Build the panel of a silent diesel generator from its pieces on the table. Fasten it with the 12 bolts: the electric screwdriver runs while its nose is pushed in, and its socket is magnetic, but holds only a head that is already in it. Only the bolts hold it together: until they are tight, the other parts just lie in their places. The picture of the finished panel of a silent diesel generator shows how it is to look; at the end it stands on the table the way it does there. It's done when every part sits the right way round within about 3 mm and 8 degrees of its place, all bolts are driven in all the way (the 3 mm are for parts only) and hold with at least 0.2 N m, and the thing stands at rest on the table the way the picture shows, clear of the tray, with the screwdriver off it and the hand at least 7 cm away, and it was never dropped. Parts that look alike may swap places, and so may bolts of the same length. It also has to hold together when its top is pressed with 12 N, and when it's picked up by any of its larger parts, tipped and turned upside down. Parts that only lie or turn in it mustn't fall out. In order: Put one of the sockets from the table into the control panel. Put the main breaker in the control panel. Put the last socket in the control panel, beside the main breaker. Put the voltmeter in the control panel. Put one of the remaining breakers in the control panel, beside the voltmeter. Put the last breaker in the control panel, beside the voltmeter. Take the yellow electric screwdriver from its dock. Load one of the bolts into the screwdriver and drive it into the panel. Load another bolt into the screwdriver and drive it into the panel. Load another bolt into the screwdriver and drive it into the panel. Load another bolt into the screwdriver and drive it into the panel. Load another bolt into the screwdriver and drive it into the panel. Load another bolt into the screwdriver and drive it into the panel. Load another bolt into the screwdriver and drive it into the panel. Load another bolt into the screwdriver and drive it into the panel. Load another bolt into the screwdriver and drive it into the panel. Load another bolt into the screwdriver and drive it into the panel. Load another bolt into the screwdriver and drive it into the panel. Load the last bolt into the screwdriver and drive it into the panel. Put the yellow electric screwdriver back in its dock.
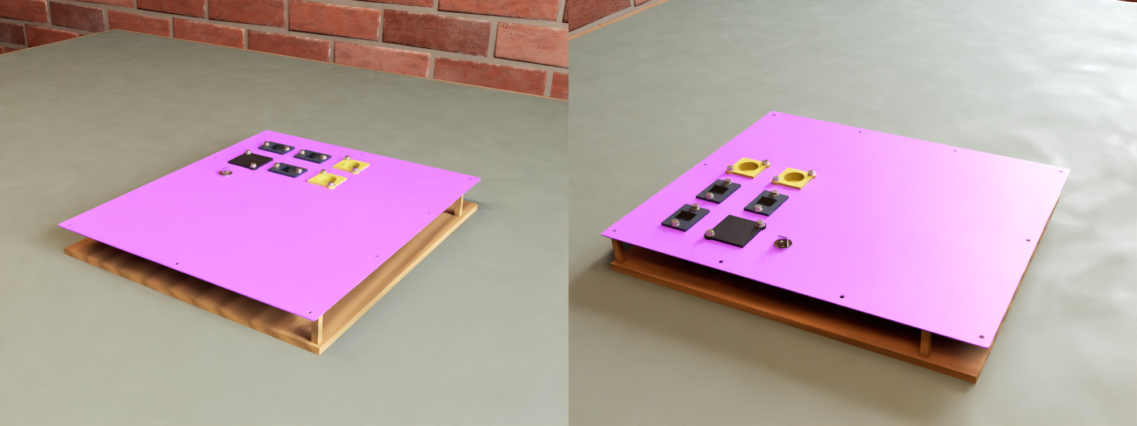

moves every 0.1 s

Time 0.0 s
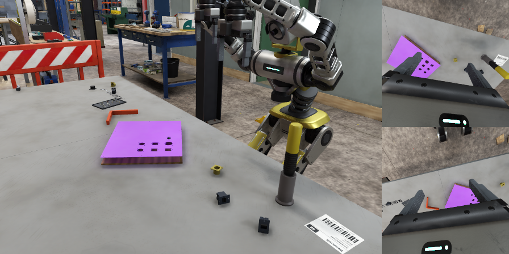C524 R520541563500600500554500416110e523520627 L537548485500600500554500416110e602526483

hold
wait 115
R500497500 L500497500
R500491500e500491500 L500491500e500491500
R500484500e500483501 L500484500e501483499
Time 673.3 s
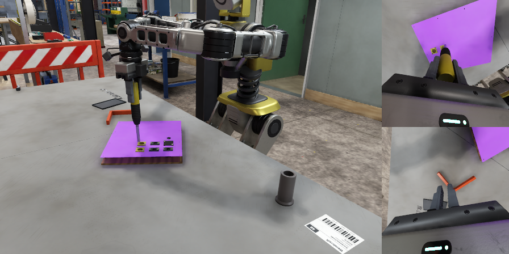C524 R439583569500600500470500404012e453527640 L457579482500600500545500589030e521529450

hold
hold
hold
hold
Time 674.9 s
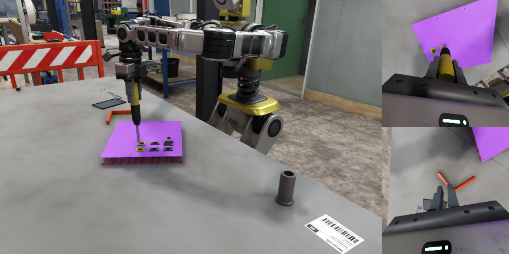C524 R439583569500600500470500404012e453527640 L457580482501600500545500589030e521529450

hold
hold
hold
hold
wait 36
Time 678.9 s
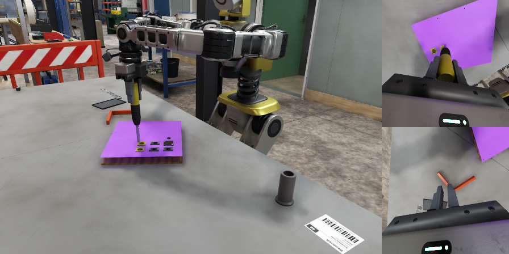C524 R439583569500600500470500404012e453527640 L457580482501600500545500589030e521529450

hold
hold
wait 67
L500503500
L500500500
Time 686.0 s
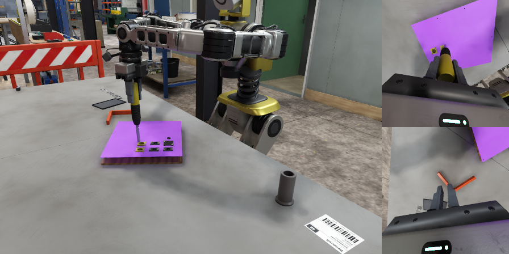C524 R439583569500600500470500404012e453527640 L457579482501600500545500589030e521529450

L499496500
L499493500
L500490500500500501500
L500487500
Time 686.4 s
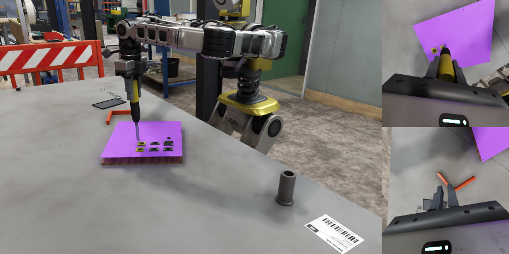C524 R439583569500600500470500404012e453527640 L457576482500600500546500589030e521528450

L504490497500498500500
L511489493500493500500
L520487487500486500500
L530487480500479500500
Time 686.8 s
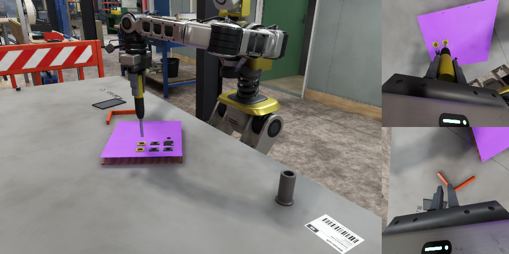C524 R439583569500600500471500404012e453527640 L463572478500600500532500595030e526526447

R500500500 L538490475500474499500
L543493473500470499500
L542494470500469499500
L535493463500468500500
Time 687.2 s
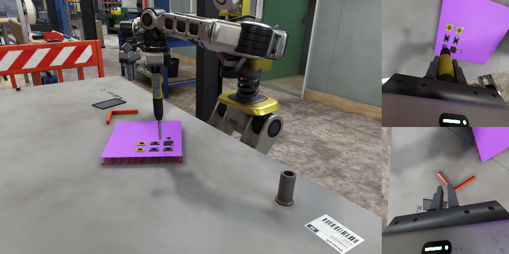C524 R439583569500600500471500404012e453527640 L480569466500600500489500599030e542525436

L528493457499468500500
L527494455499468499500e537497489
L529495455500469499500
L532493455500469500500
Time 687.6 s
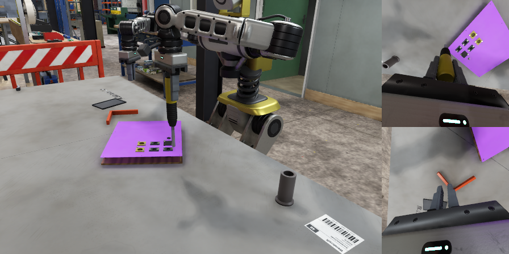C524 R438583569500600500470500404012e453527640 L490567449500600500450501587030e559525431

L536492455499469500500
L541491456499468500500
L546491457499468500500
L551492459499469500500
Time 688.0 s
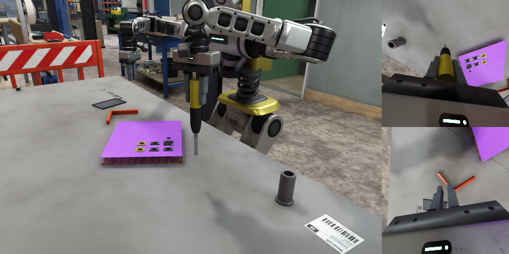C524 R439583569500600500470500404012e453527640 L510563428500600499413501550030e577526429

L554493461499469500500
L555493464500469500500
L556493468500469500500
L559493476499469500500
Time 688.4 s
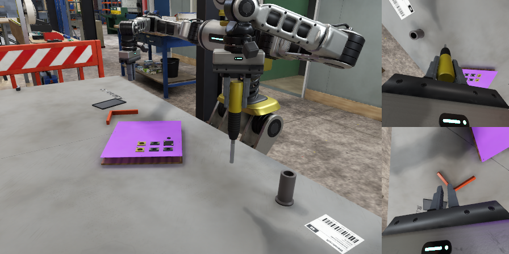C524 R439583569500600500470500404012e453527640 L530561414500600499401500511030e596530432

L555494485499472500500
L539496494499480499500
L522497498500488499500
L514497500500492500500
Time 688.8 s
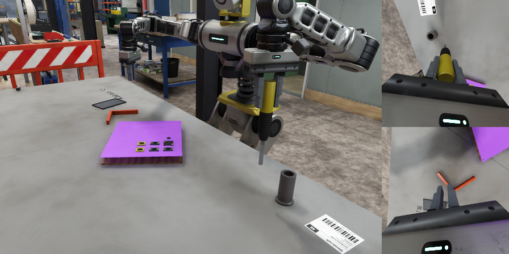C524 R439583569500600500470500404012e453527640 L548560410501600498402501480030e608533437

L514497500500493500500
L515498500500492500500
L514498500500492500500
L514498500500492500500
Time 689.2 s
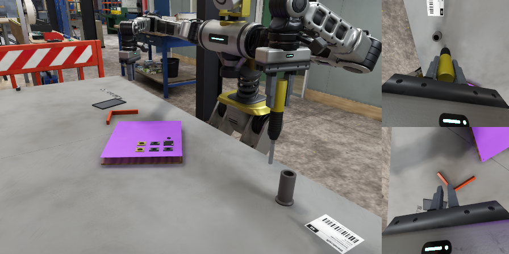C524 R439583569500600500470500404012e453527640 L555559410501600498405500467030e613534440

L519498502500490500500
L527500505500485500500e522500516
Re500498499 L529504505499484500500
L520510500499488500500e518499515
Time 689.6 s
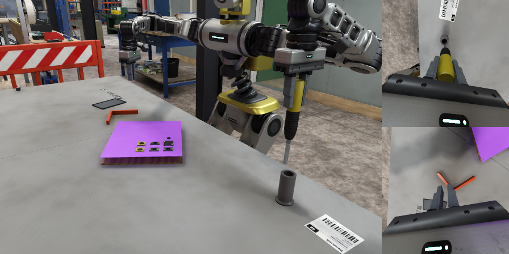C524 R439583569500600500470500404012e453526640 L565561411501600498414500449030e620535445

Re500503500 L510513497500493500500
L503509498e506494505
Re500505500 L501507500
L499501500e501496501
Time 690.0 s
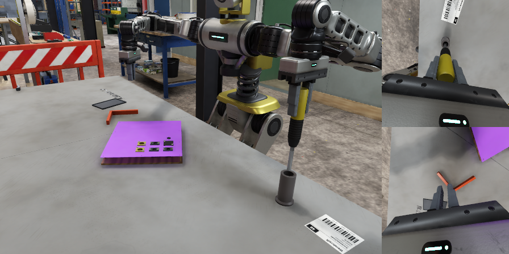C524 R438583569499600500471500404012e453526640 L567564410501600498416500446030e623535448

Re500503499
Le500496500
Re500503499
Le501496501
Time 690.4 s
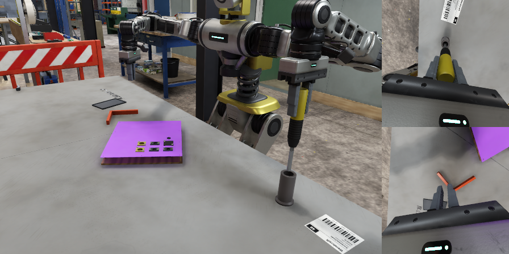C524 R439583569500600500470500404012e453526640 L567565410501600498416500446030e623535447

Re500503500
Le501496501
hold
hold
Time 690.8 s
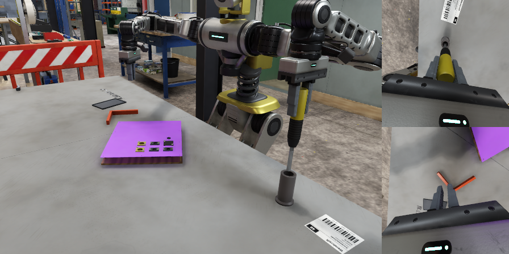C524 R439583569500600500470500404012e453526640 L567564410501600498416500446030e623534448

hold
L500500500
L500501500
L500503500
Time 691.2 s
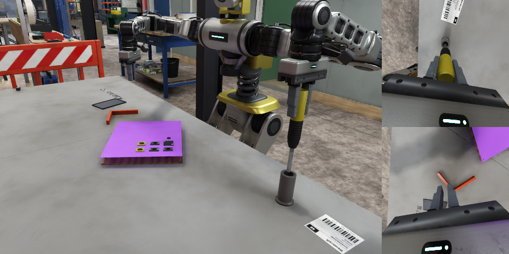C524 R439583569500600500470500404012e453526640 L567565410501600498416500446030e623534448

L500505500
L500507500
L500508500
L500507500
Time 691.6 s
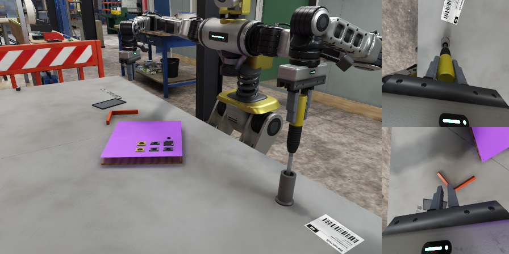C524 R439583569500600500470500404012e453526640 L567568410501600498416500446030e624534448

L500504499
L500502500
L500500500
hold
hold
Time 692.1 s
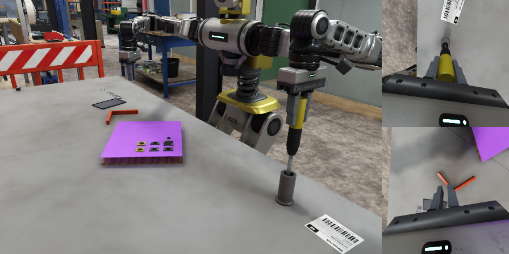C524 R439583569500600500470500404012e453526640 L567570410501600498416500446030e624534449

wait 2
L500500500
L500503500
L500507500
L499513500
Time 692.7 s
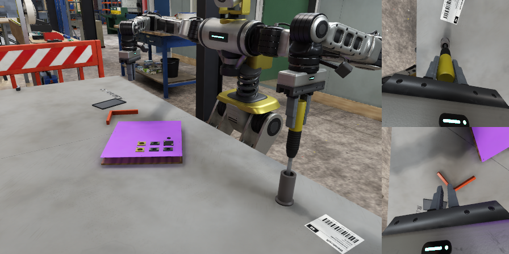C524 R439583569500600500470500404012e453526640 L566572410501600498416500446030e625534449

L499519501
L500522501
L500522501
L500520501
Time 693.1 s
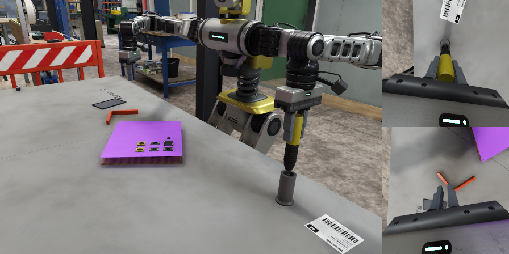C524 R439583569500600500471500404012e453526640 L566580410501600498416500446030e626534450

L500516501
L500510500
L500506499
L500503500
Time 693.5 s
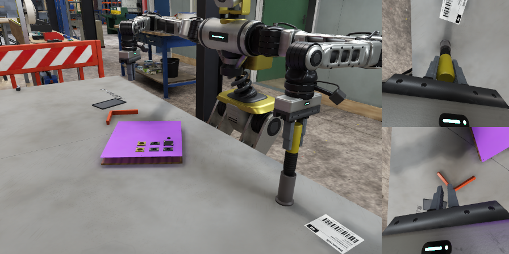C524 R439583569500600500471500404012e453526640 L567586410501600497416500446030e626534451

L500502501501500500522
L500501501
hold
hold
hold
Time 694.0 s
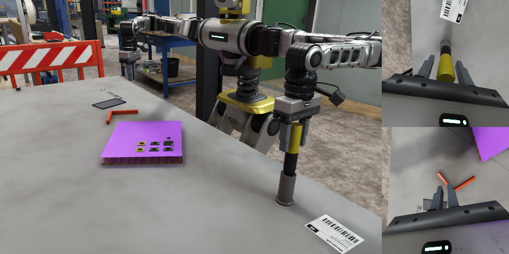C524 R439583569500600500470500404012e453526640 L567586410501600498416500446052e626534450

hold
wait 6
L500497500
L500492500
L500482500
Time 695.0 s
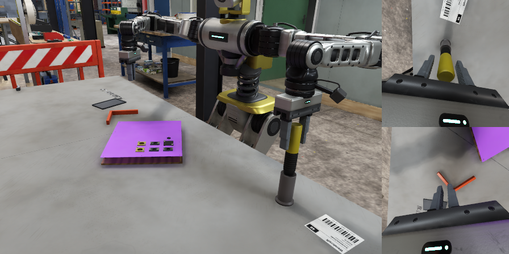C524 R439583569500600500470500404012e453526640 L567584410501600498416500446052e626534450

L500471500e498504498
L500464505
L500462511
L500467518
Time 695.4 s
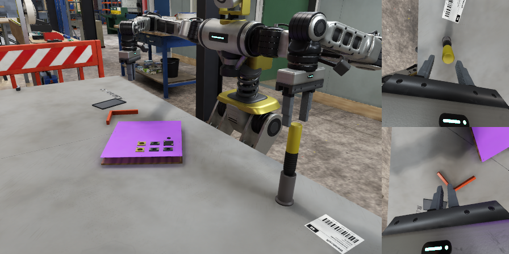C524 R439583569500600500470500404012e453526640 L567569413501600498416500446052e625535450

L501477523500500500500
L501487522e507496507
L501494517
L501498511
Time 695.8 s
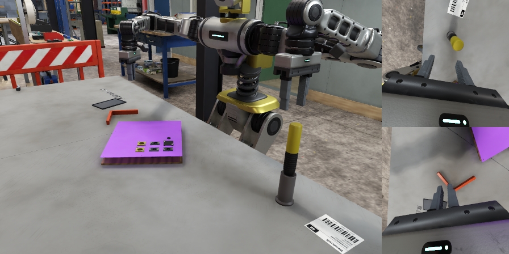C524 R439583569500600500470500404012e453525640 L567564421501600497416499446052e627533452

hold
hold
hold
hold
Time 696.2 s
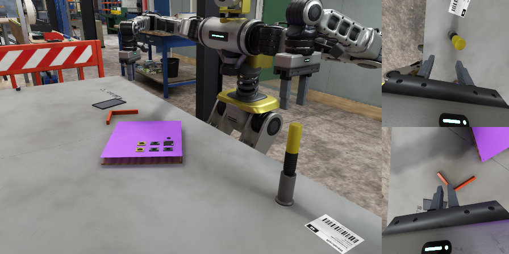C524 R439583569500600500471500404012e453525640 L567564422501600498416500446052e628534452

hold
hold
hold
hold
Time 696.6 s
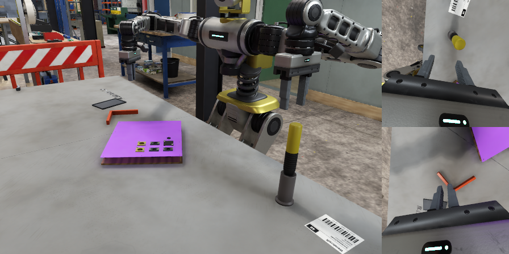C524 R439583569500600500471500404012e453525640 L567564422501600498416500446052e628534452

done
